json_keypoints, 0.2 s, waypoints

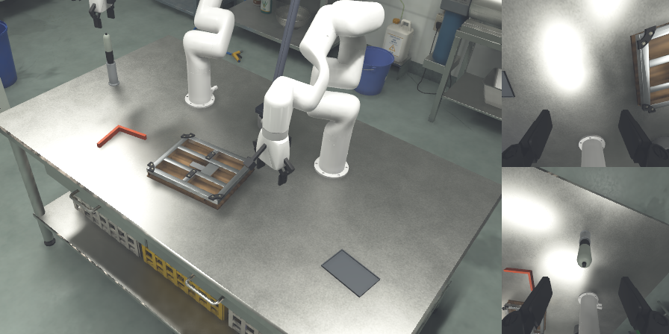R 212 -701 1056, 1 0 -100, -94 -34 -1, 89. L 401 301 950, 1 0 -100, -18 -98 0, 89. Camera 1370 960 1989, -60 -46 -66, -63 78 3
{"right": {"points": [210.4, -701.2, 1176.0, 263.1, -682.7, 1056.6, 160.7, -720.0, 1055.4]}, "left": {"points": [400.8, 300.8, 1069.9, 391.9, 247.2, 949.8, 411.0, 354.5, 949.9]}}

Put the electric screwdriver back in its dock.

{"right": {"points": [211.5, -700.2, 1180.9, 264.3, -682.3, 1061.5, 161.9, -719.9, 1060.4]}, "left": {"points": [401.1, 301.2, 1069.5, 391.7, 247.1, 949.7, 411.3, 354.3, 949.3]}}
